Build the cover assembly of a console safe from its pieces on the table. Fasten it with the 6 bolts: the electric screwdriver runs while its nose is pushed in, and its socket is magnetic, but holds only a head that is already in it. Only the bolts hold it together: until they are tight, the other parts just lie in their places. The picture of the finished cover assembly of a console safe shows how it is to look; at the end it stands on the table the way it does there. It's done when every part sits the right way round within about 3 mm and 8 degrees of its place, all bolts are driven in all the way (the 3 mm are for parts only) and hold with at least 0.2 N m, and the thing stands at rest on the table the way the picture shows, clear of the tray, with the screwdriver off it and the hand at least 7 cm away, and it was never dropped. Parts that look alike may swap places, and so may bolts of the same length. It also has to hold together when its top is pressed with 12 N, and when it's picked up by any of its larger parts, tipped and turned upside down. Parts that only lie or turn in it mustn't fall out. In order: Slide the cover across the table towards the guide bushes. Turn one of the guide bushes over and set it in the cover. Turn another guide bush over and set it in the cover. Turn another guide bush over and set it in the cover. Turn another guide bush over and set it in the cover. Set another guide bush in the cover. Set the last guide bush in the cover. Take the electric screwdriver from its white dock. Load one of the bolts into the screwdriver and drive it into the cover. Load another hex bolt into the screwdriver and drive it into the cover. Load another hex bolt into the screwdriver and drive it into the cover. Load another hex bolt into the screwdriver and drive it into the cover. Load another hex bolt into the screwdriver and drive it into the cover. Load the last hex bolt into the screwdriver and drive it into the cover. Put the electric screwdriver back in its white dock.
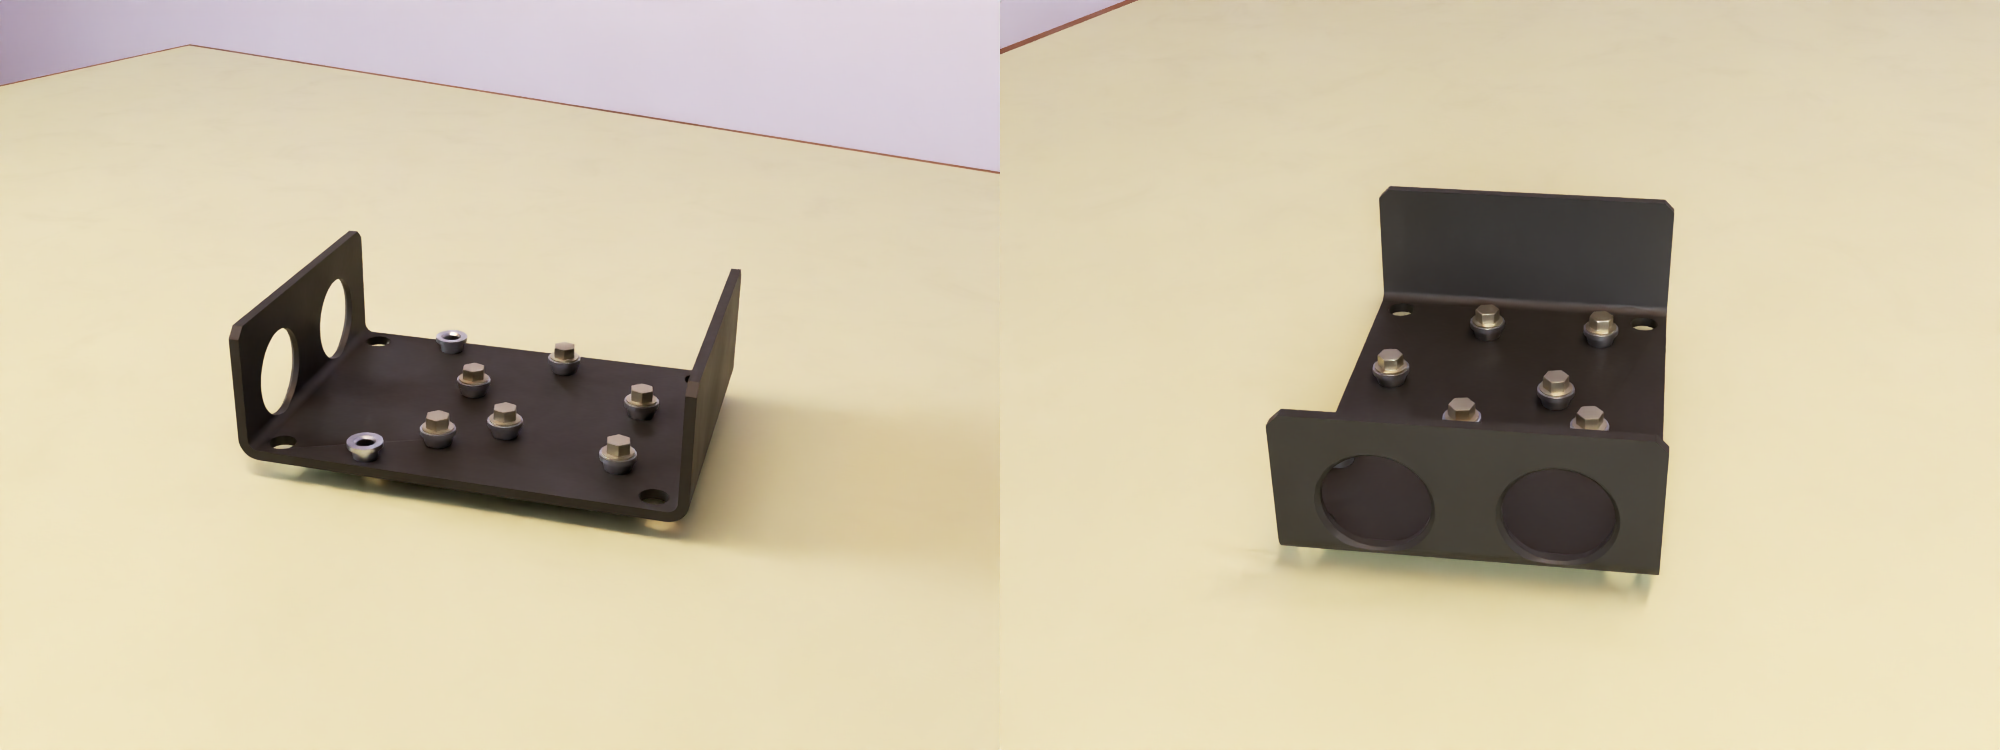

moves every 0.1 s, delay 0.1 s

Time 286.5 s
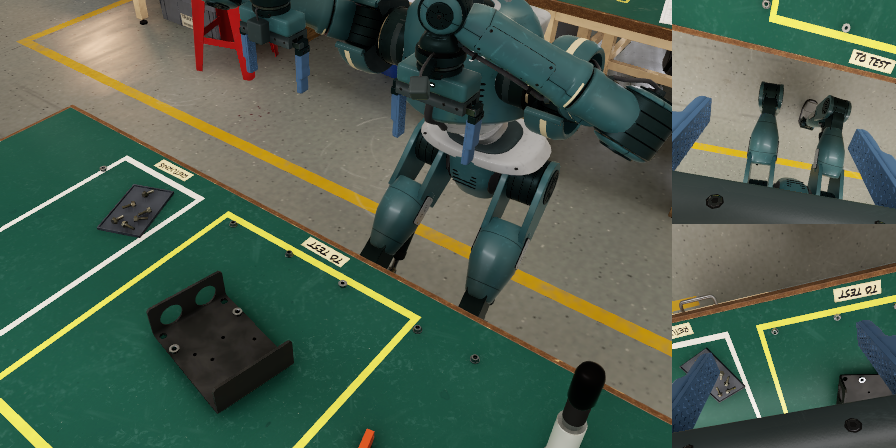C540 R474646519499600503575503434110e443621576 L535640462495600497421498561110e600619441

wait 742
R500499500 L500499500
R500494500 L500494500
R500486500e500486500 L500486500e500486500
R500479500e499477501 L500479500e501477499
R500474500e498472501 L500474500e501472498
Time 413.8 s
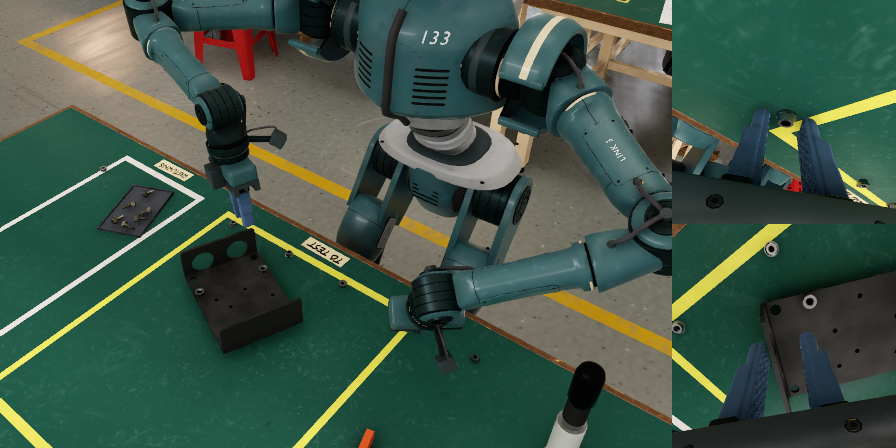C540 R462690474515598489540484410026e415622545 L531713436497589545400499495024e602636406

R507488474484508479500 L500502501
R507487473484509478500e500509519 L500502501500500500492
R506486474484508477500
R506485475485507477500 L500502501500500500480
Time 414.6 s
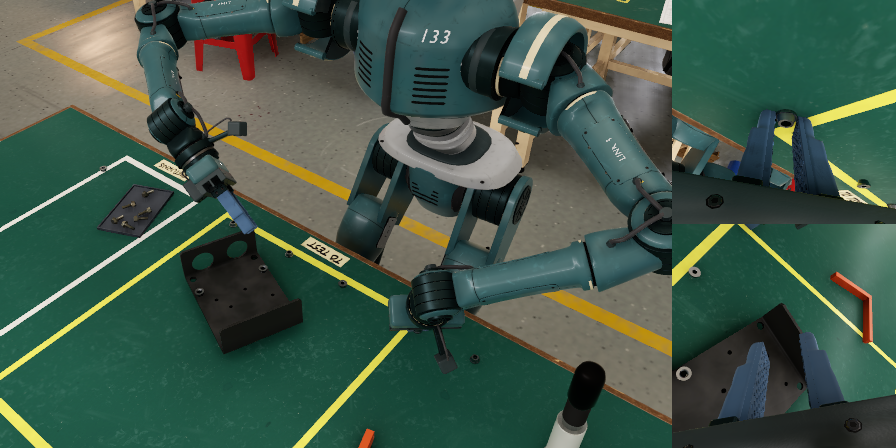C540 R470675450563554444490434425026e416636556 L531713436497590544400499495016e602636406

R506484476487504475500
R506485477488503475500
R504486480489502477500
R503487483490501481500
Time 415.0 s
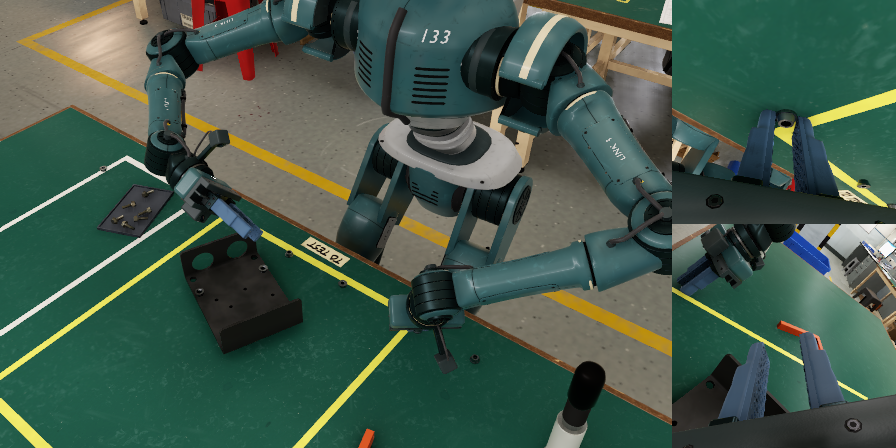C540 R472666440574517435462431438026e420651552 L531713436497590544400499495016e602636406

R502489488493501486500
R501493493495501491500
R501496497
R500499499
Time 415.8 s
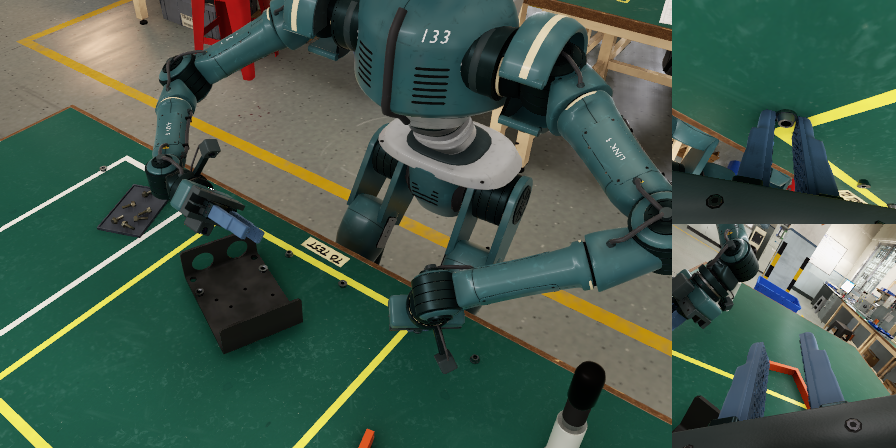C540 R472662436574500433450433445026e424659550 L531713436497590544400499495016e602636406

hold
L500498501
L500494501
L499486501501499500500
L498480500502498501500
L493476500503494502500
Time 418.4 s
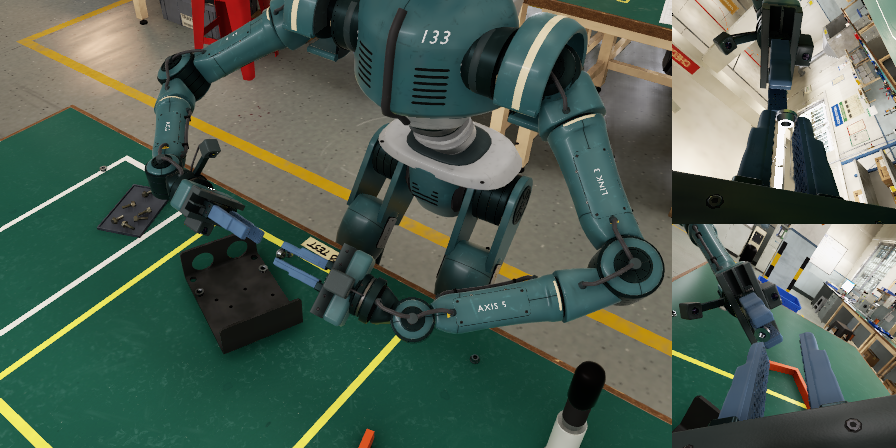C540 R472662436574500433451433444026e423658550 L474665429412480543455567441016e597666417

L491493500511498504500
L496497500506499502500
hold
hold
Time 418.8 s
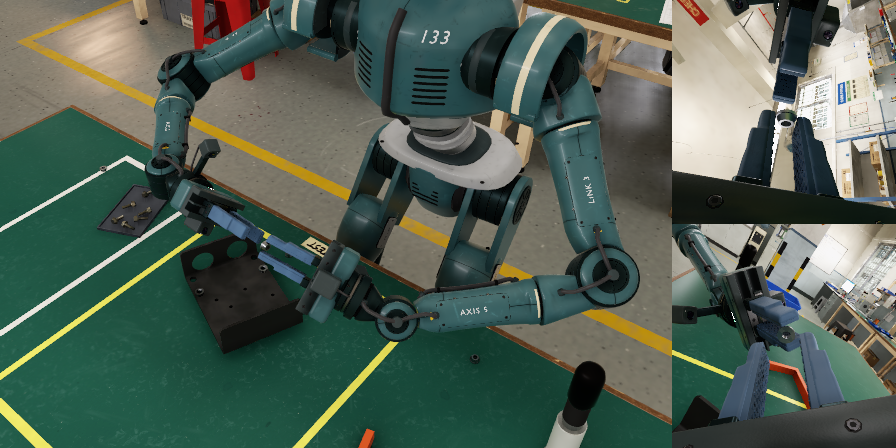C540 R472662436574500433451433445026e423658550 L471663429412470537453573450016e594670419

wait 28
R501500499
R502500498501500501500
R503501496501501501500
R504501493501502501500
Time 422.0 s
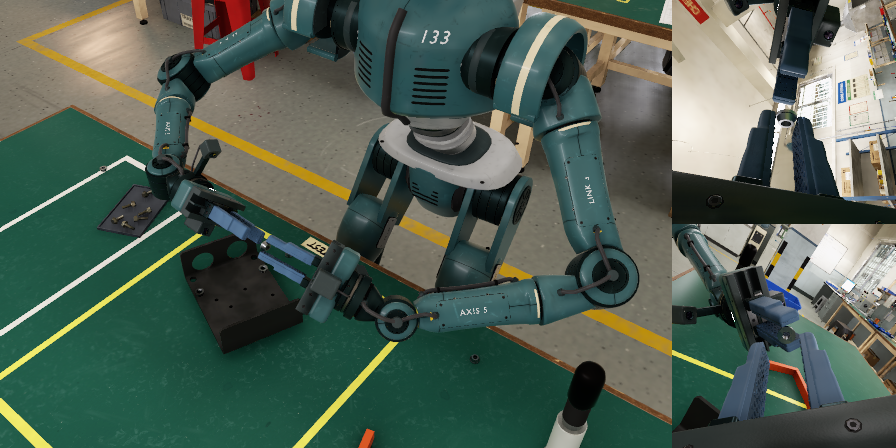C540 R473662436574502433451433444026e423658549 L471663429412470537453573449016e594670419

R506501491501503502500
R507501490501502502500
R507501491501502501500
R505501493501502501500
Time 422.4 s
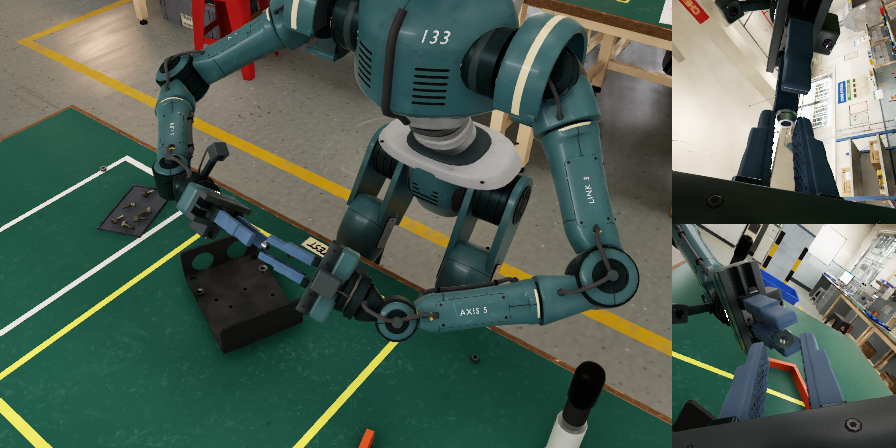C540 R475663432572504431451433445026e423657546 L471663429412470537453573449016e594670419

R504500496
R502500497
R501500498
hold
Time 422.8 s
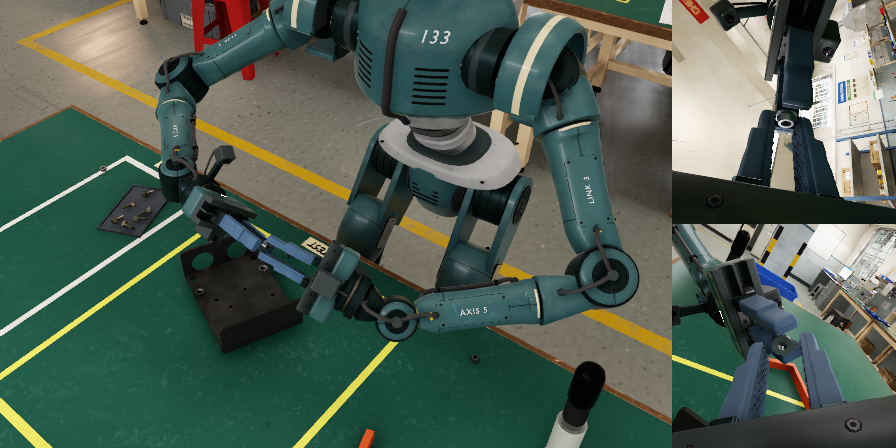C540 R477663430571505430450433445026e423657545 L471663429412470537453573449016e594670419

hold
R500500500500500500474
hold
hold
hold
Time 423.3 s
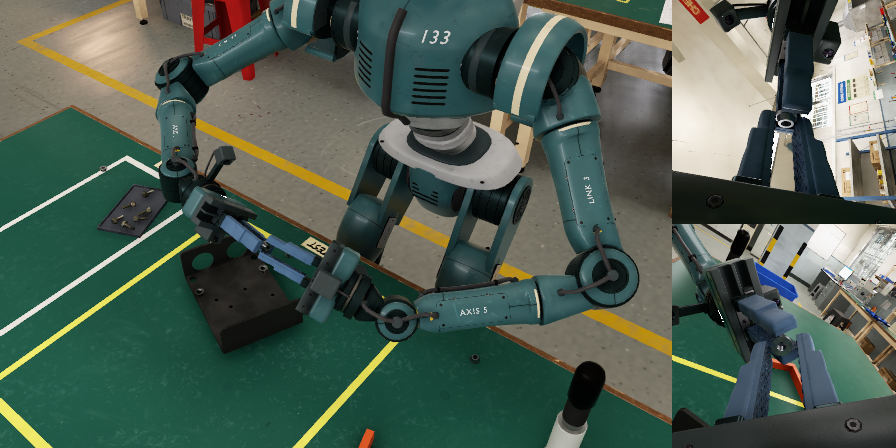C540 R477663430571505430450433445016e423657544 L471663429412470537453572449016e594670419

hold
hold
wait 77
L500500500500500500514
L500500500500500500511
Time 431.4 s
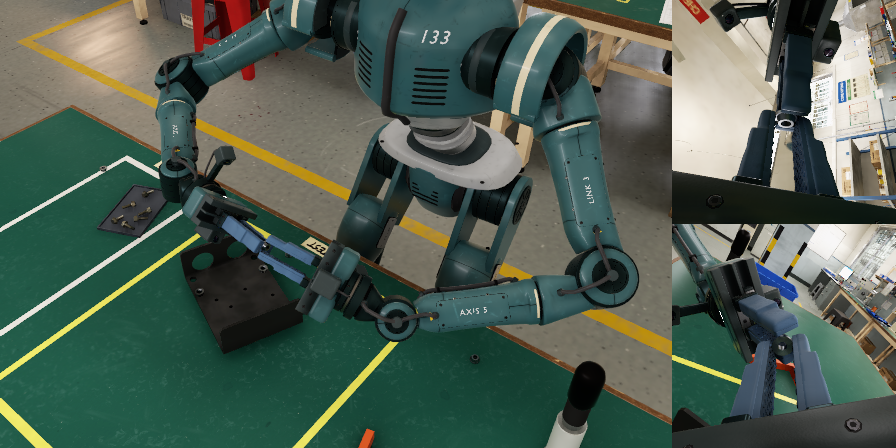C540 R477663430571505430450433445015e423657545 L471663429412470537453572449016e594670419

hold
hold
R500500501
R498500503 L503500498
R495500505501500500500 L506500495
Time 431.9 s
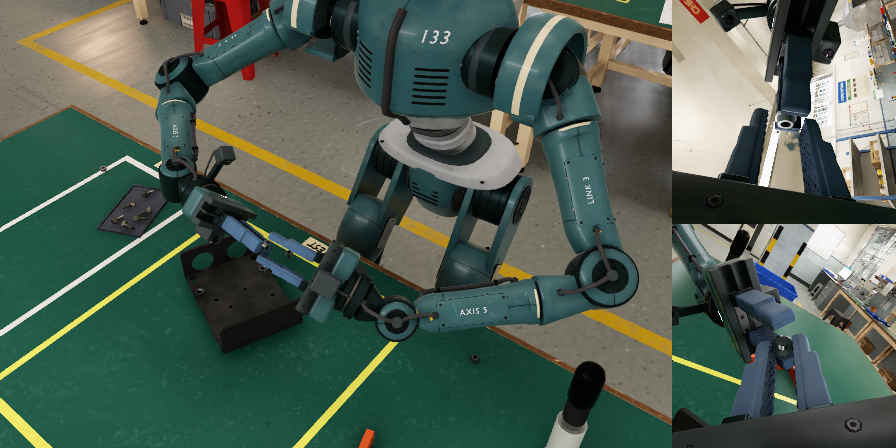C540 R477663430571505430450433445015e423657545 L471663429412470537453572449027e595670419

R493500508 L509500492499500499500
R491501510504500501500 L514502490497500498503
R489504511509501502500 L522504490493499495500
R489507510514501503500 L531507491488499492500
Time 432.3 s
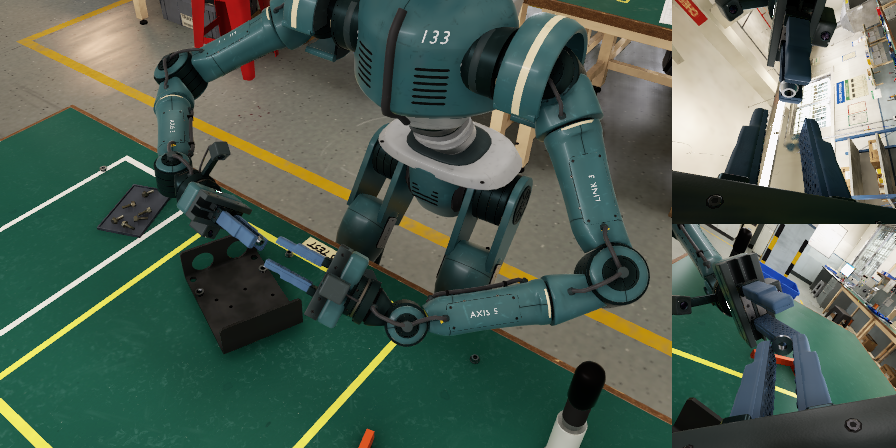C540 R473663433571509430451435442015e421653549 L476663425412473538455572447030e601666418

R490510508520502504500 L538511492482499488500e538461490
R489512506524504505500 L542514492478500485500
R489514506527505505500 L546514494476501484500
R489515506528506506500 L549514495475502483500
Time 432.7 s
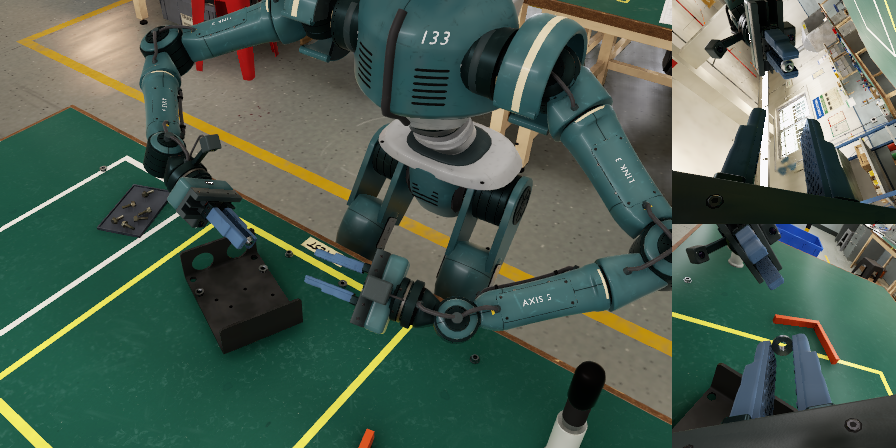C540 R468669436566535434451453427015e416637548 L494668421409502540469561427030e619647415

R488514506528508507500e496453484 L551515494475504482500
R487513506528510508500 L551515493475506482500e532461514
R487514506527511508500e502459478 L550514493476508482500
R487514507526512509500 L550515494477509482500e526478520
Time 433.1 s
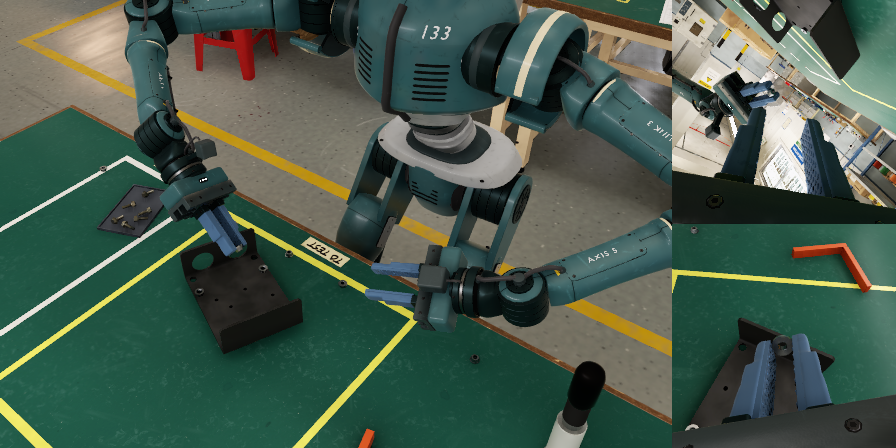C540 R463677439553567448445480419015e415619541 L516674419417540538477537410030e633629421

R487510507525513510500e508463474 L552514495477510482500
R487513508525514511500 L553517495477512481500
R486510507523515512500 L551514494478513482500
R487512509522515512500 L547516494481513483500
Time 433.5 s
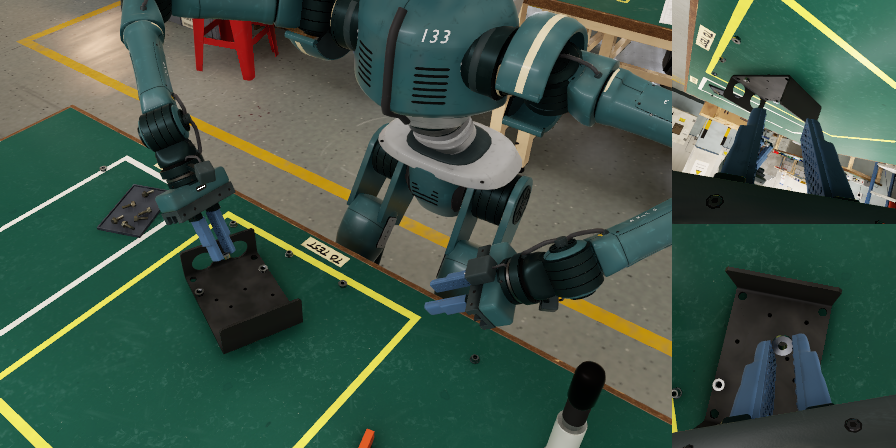C540 R456683442532589468431499428015e419605529 L538680417437572529469512406030e643621431

R488511508521515513500 L540517494485512485500
R489512507519514513500 L531519494489509488500
R490513506515512511500 L520522496493506492500
R493516505511509508500e509505481 L510525499496503495500
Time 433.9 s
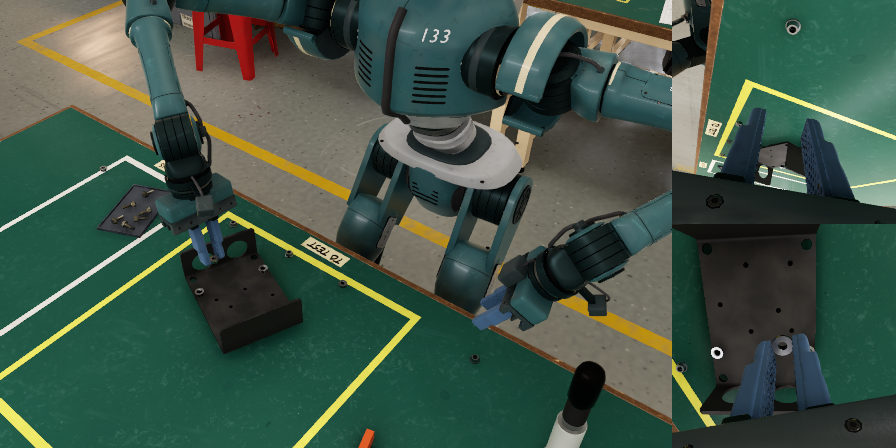C540 R449690445510599492416504445015e426599516 L553688415457588521456500410030e645619434

R496521503507505505500 L503526500
R499524502503503503500 L500525500
R500524501501501501500e498518495 L499522500
R500524500e495523497 L500517501
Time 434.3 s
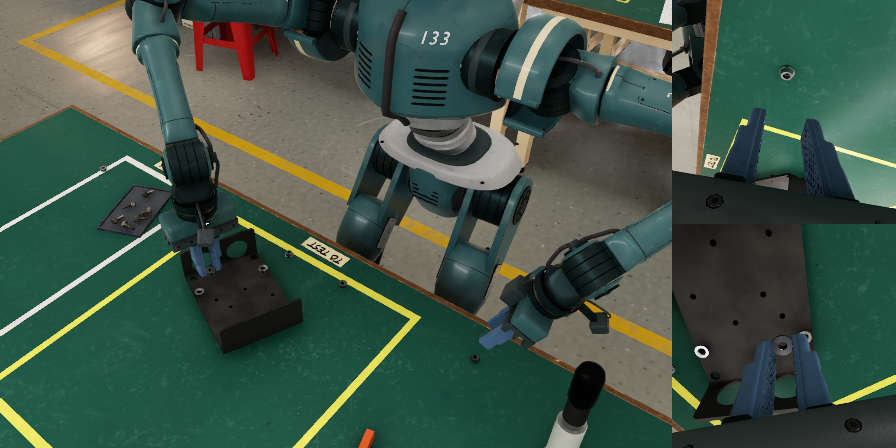C540 R447699447502600501412502452015e427605511 L555699415460589520455499411030e643622431

R499521499 L500512501
R500517499 L500508501
R501513500
R500507500
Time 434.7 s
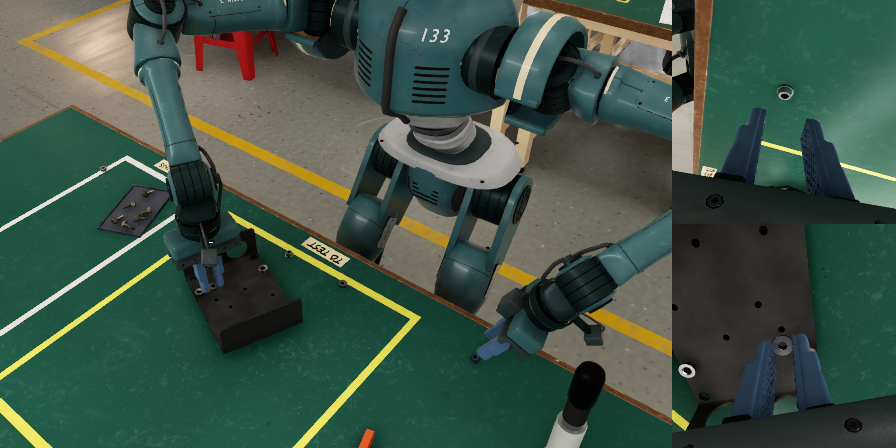C540 R447707447502600501412503452015e427611510 L555704415460589520455499411030e642622430

R500503501
hold
R500500500
hold
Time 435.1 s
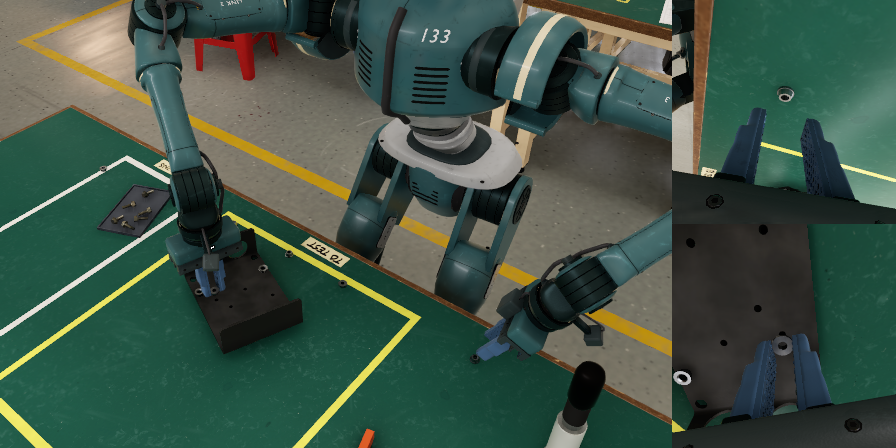C540 R447709447502600501412502452015e426611510 L555703415460589520455499411030e642622430

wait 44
R500501500
R500502501
R500504502
R499507502
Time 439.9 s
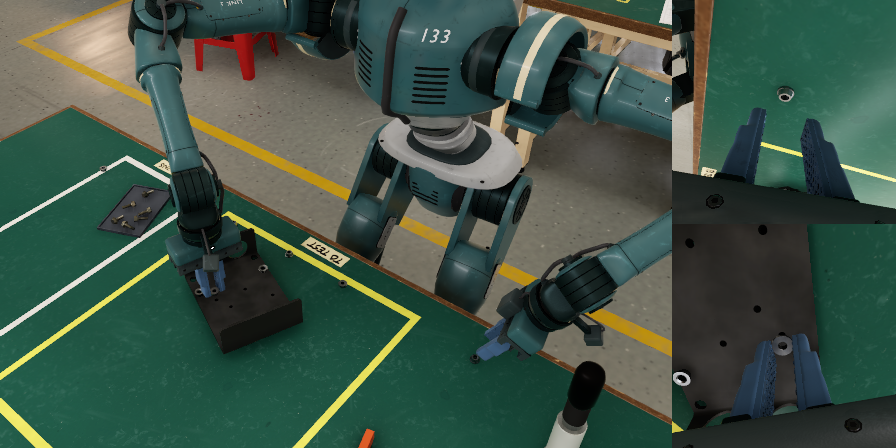C540 R447709447502600501412502452015e426612510 L555703415460589520455499411030e642622430

R499508501
R499508501
R500507502
R500506501
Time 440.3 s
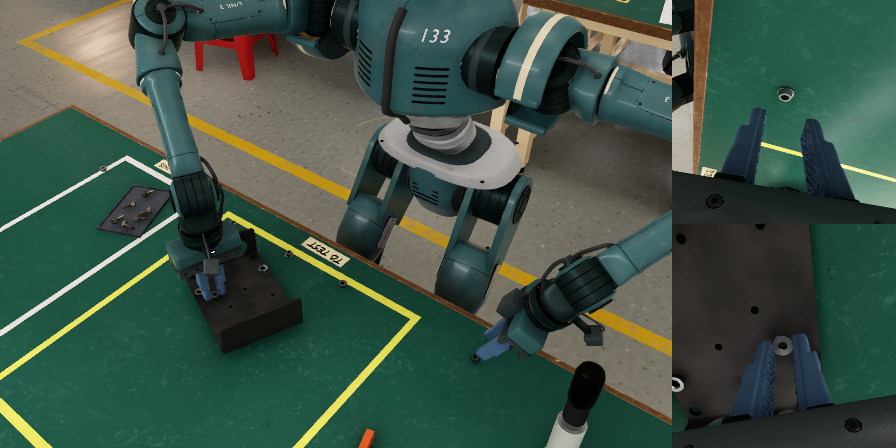C540 R447713448502600501412502452015e426614510 L555703415460589520455499411030e642622430

R501504500
R501502500
hold
hold
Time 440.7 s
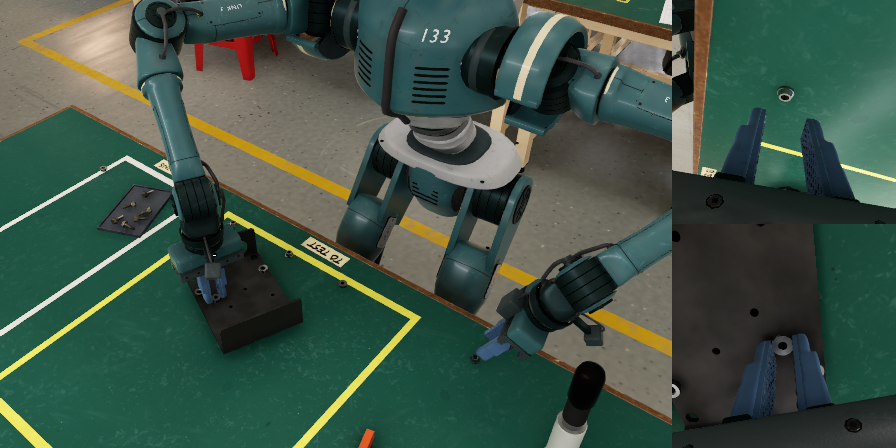C540 R447714448502600501412502452015e426614509 L555703415460589520455499411030e642622430

R500500500500500500514
R500500500500500500508
hold
hold
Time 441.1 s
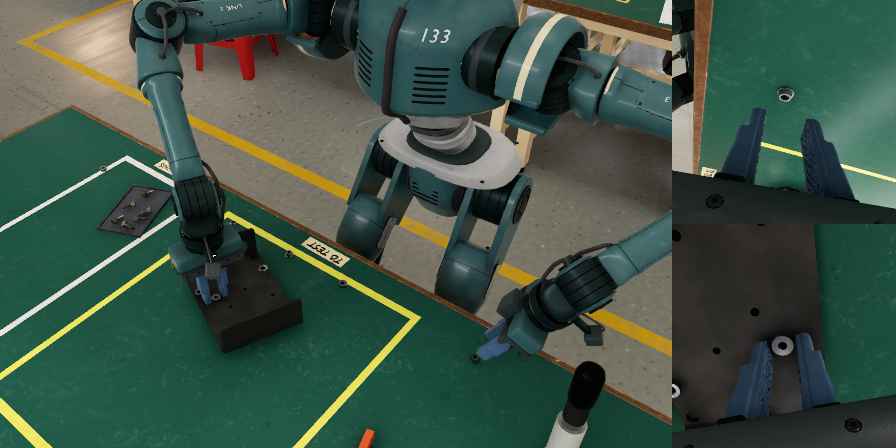C540 R447714448502600501412502452023e426614509 L555703415460589520455499411030e642622430

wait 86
L500500500500500500494
R500497500 L500502500
R500492500 L498506501
R500484500 L496510502500501500504
R500477500 L495513503
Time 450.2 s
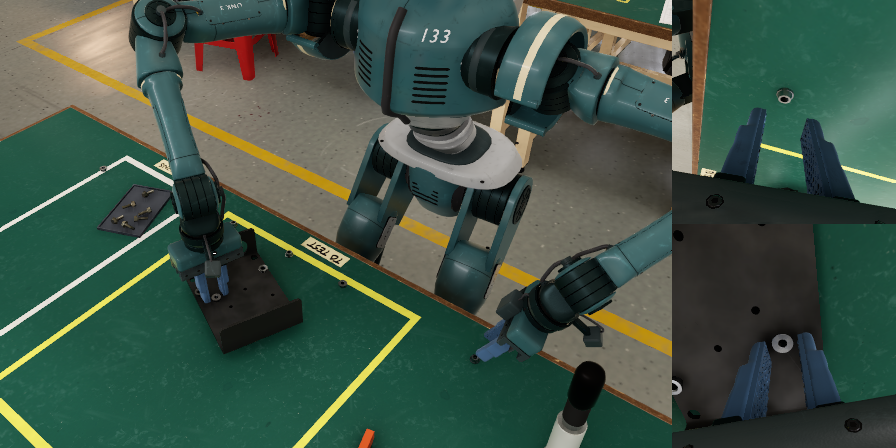C540 R447712448502600501412502452023e426612510 L554705415460589520455499411030e641623429

R500470500 L495515504
R500466500499499499504 L494515504500500500514
R503467498496497496500 L495512503
R506472497493494494500 L497509503500500500492
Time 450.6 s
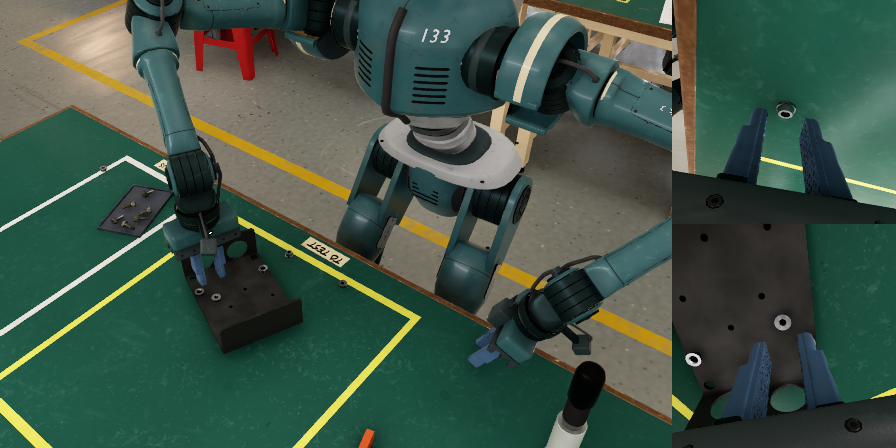C540 R448698448504600499413503451027e424606516 L552711417460589520454499411037e639627426

R508479495489490491500 L498506502
R510484493485487488500 L498503501
R512488492482486486500
R513488492480485486500 L499502501500500500492
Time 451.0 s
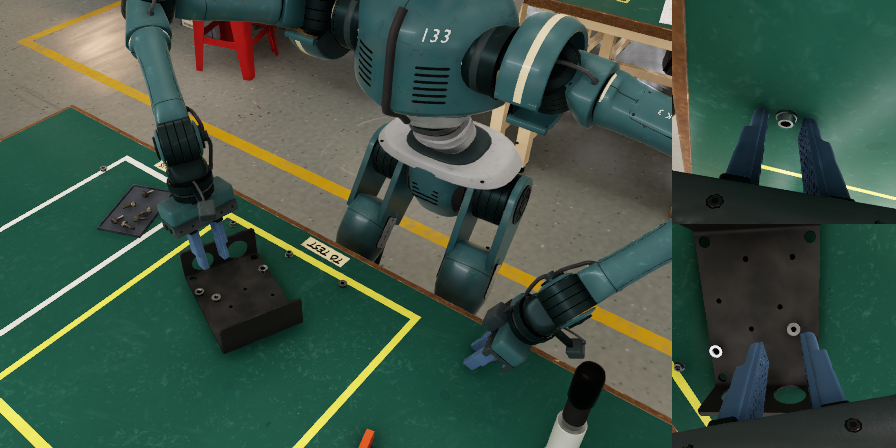C540 R453689445520596482423504437027e419609527 L551713417460589520454499411024e638627426

R512488493479485487500
R512487493478486487500 L499502501500500500482
R512487492477487488500
R512487493475487489500
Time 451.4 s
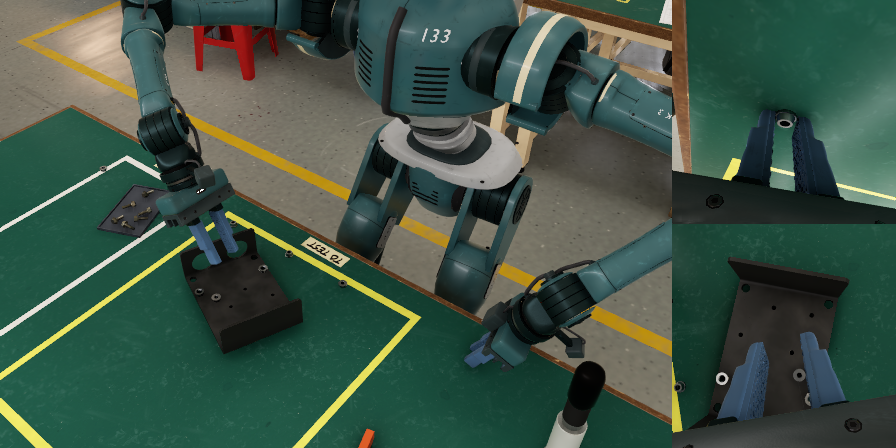C540 R459682442544580460439495421027e415619539 L551713418460589520454499411016e638627426

R512487493474488490500
R511487493474490491500
R511486494474491492500
R510485494473492492500
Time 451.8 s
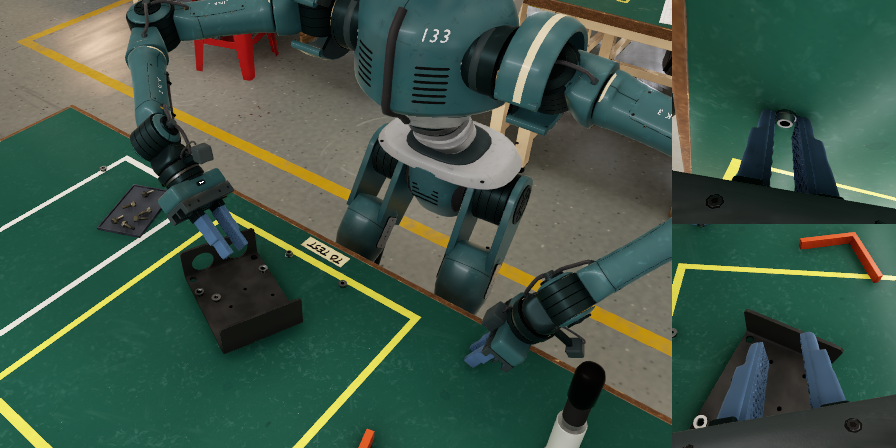C540 R465674439562554443450472418027e415634547 L551713418460589520454499411016e638627426

R510484494472493492500
R509485495472494493500
R509486496474496494500e511536505
R508488496477498495500
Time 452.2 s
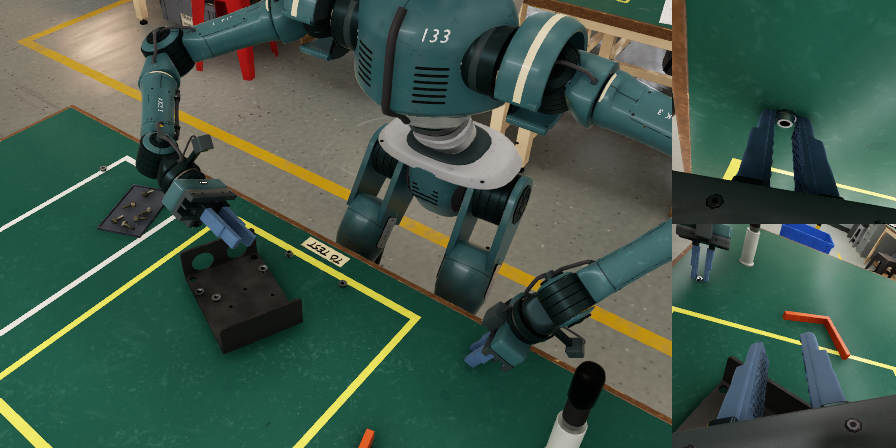C540 R469666437573521434453446431027e420650550 L551713418460589520454499411016e638628426

R507491497483499496500
R505495498488499497500
R503497499
R501499499498500499500
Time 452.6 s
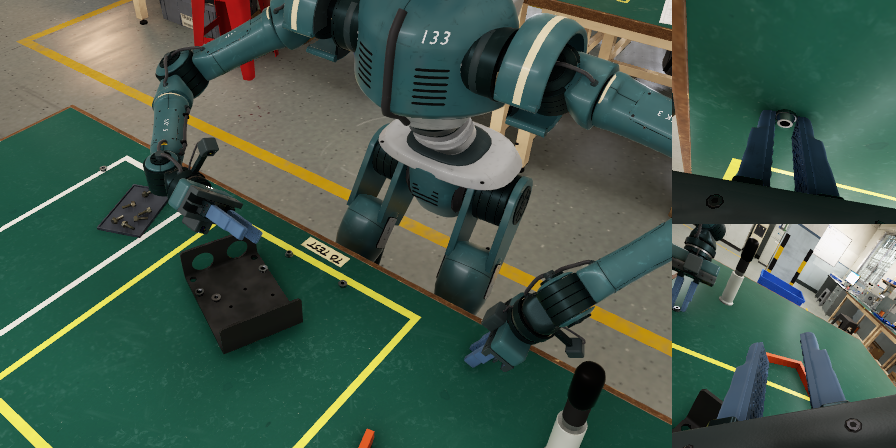C540 R472662437574501433451434444027e423658550 L551713418460589520454499411016e638628426

hold
hold
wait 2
L499499500
L500496500
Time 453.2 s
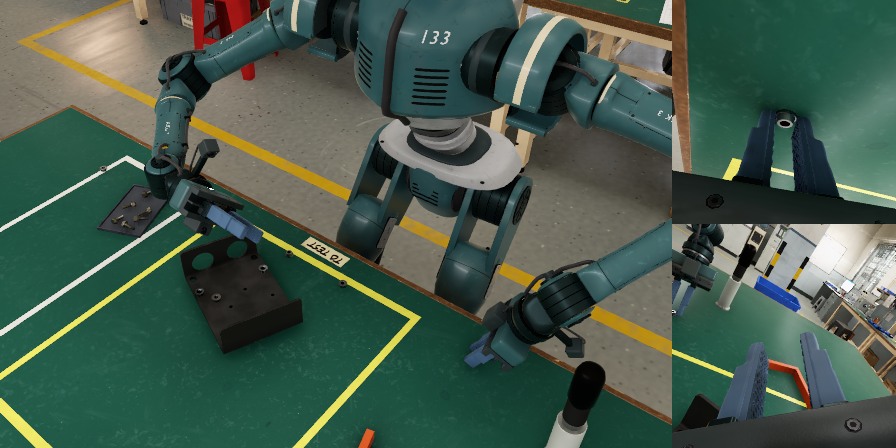C540 R472662437574500433450433444027e423659550 L551713418460589520454499411016e638628426

L499488500
L498481500500499501500
L492476501503498503500
L483473503506496506500
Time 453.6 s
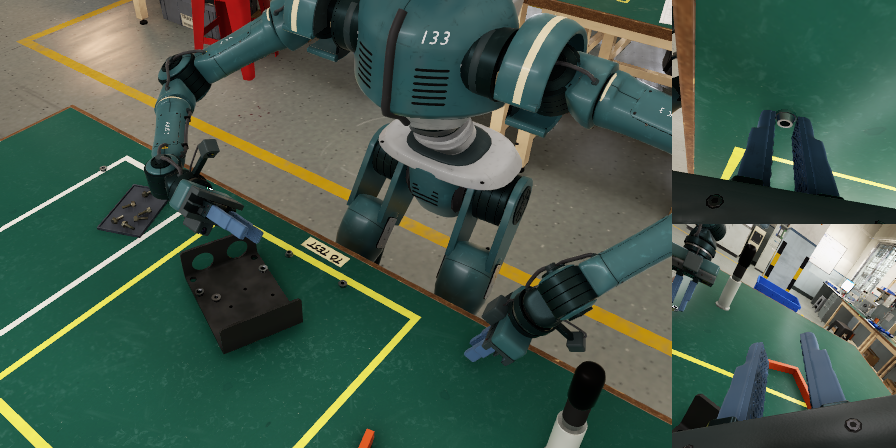C540 R472662437574500433450433444027e423659550 L550707418459589520455499411016e640625428

L473474505509493509500
L465477507513491512500
L460479508516490514500
L457479508517489516500
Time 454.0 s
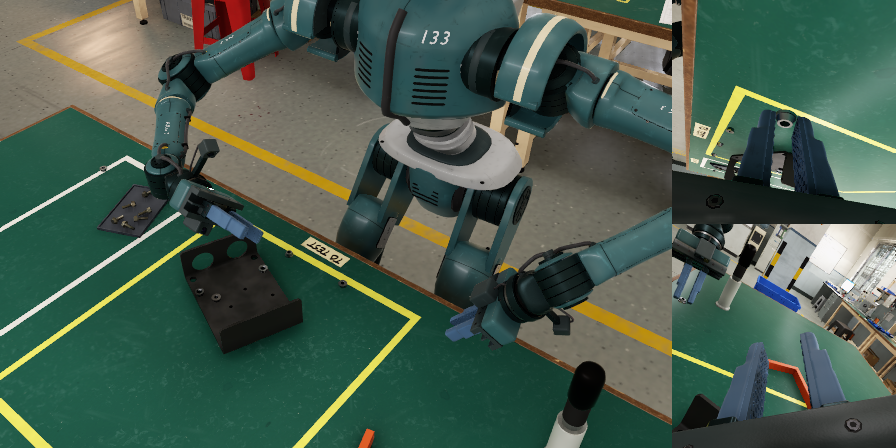C540 R472662437574500433450433444027e423659550 L538696420444578528465508407016e638628425

L454479508518489516500e485511487
L453479507519490516500
L452478506519491515500
L453478506520492515500
